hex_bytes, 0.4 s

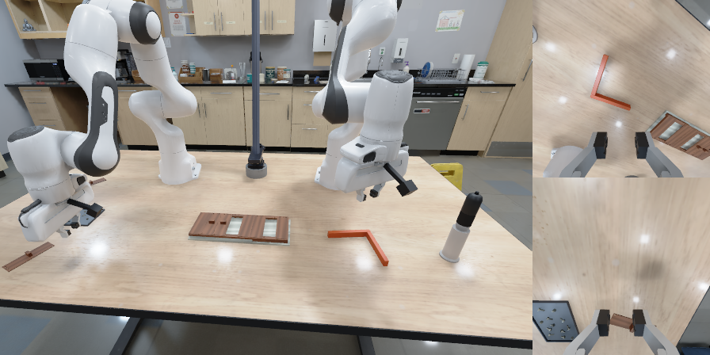R -560 447 561, -2 100 1, -5 1 -100, 24. L 254 332 540, 0 100 0, -91 0 -42, 30. Camera 532, -1 46 89, 100 1 0

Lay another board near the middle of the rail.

3C79077FF800835B30B29800800800800800800A16
